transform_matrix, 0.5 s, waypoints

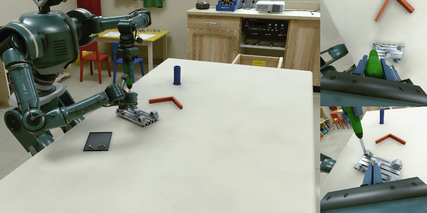R 407 11 98, -12 85 -52, 97 21 12, 3. L 347 130 196, 1 0 -100, 87 -50 0, 36. Base. Camera 1052 -1245 682, -34 85 -39, 93 37 -1
right matrix: -0.205 0.972 -0.118 0.407 0.491 0.207 0.846 0.011 0.846 0.115 -0.520 0.098; gripper: 0.003
left matrix: 0.498 0.867 0.006 0.347 0.867 -0.498 0.004 0.130 0.006 0.003 -1.000 0.196; gripper: 0.036
base: 0.000 0.000 0.000

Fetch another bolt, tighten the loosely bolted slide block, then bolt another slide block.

right matrix: -0.003 1.000 -0.001 0.415 0.469 0.003 0.883 0.050 0.883 0.002 -0.469 0.073; gripper: 0.000
left matrix: 0.498 0.867 0.002 0.346 0.867 -0.498 0.000 0.130 0.001 0.002 -1.000 0.192; gripper: 0.026
